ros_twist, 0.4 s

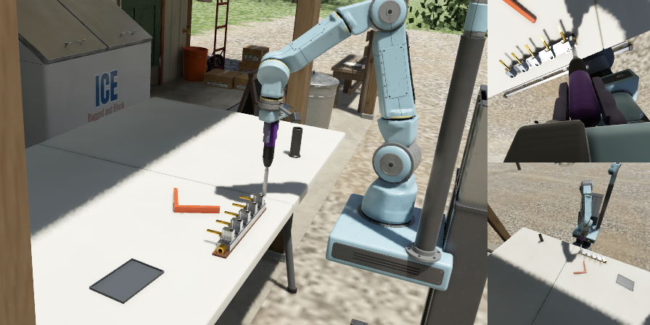R 412 115 234, 0 0 -100, -20 -98 0, 32. Base. Camera -20 1524 720, 31 -88 -36, -93 -36 9

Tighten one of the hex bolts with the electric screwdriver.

twist: {linear: {x: 0.001, y: 0.004, z: -0.015}, angular: {x: 0.00, y: 0.00, z: 0.00}}
gripper: {position: 0.000}
cmd_vel: {linear: {x: 0.000, y: 0.000}, angular: {z: 0.000}}
